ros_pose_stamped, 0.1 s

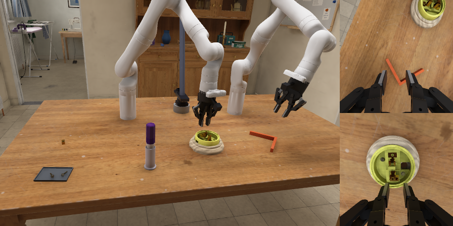R 410 1 121, 0 0 -100, 23 -97 0, 27. L 501 314 199, -3 -34 -94, -92 -36 16, 36. Camera 1357 -371 578, -90 20 -39, 20 98 4
right_pose: {position: {x: 0.4100, y: 0.0011, z: 0.1212}, orientation: {x: 0.993, y: 0.115, z: 0.000, w: 0.002}}
right_gripper: {position: 0.0267}
left_pose: {position: {x: 0.5010, y: 0.3144, z: 0.1995}, orientation: {x: 0.820, y: -0.546, z: 0.082, w: 0.150}}
left_gripper: {position: 0.0361}

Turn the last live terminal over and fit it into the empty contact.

right_pose: {position: {x: 0.4121, y: -0.0290, z: 0.1262}, orientation: {x: 0.996, y: 0.085, z: 0.000, w: 0.002}}
right_gripper: {position: 0.0307}
left_pose: {position: {x: 0.5010, y: 0.3146, z: 0.1996}, orientation: {x: 0.820, y: -0.546, z: 0.081, w: 0.151}}
